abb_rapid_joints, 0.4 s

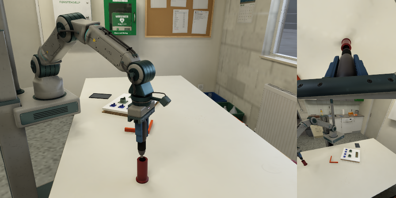R joints 86 54 11 63 -10 62 -11, 168 -653 185, 1 -2 -100, -90 -43 0, 34. Torso joints 546. Base. Camera -253 -1186 569, 60 72 -34, 77 -64 2
MoveAbsJ [86.4,53.8,11.2,63.4,-9.8,62.4,-10.7], vmax, fine, tool0;
g_MoveTo 34.0;
Set_torso [545.8];
Set_base [0.0,0.0,0.0];

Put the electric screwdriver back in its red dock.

MoveAbsJ [86.1,55.9,10.7,64.2,-9.8,59.5,-10.6], vmax, fine, tool0;
g_MoveTo 0.2;
